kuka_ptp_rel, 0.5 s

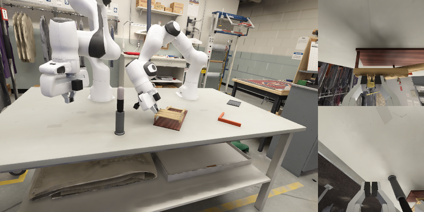R joints -30 12 14 129 -4 39 -66, 577 -506 171, 0 1 -100, -80 60 1, 3. L joints 93 54 -44 99 2 51 110, 491 -106 73, 35 46 -82, -79 61 0, 13. Camera 1292 -425 406, -87 36 -33, 35 93 10

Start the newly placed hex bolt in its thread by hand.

R: GRIP(6.4)
L: PTP_REL {A1 -8.00, A2 -7.82, A3 6.52, A4 4.43, A5 7.36, A6 -6.17, A7 -9.49}
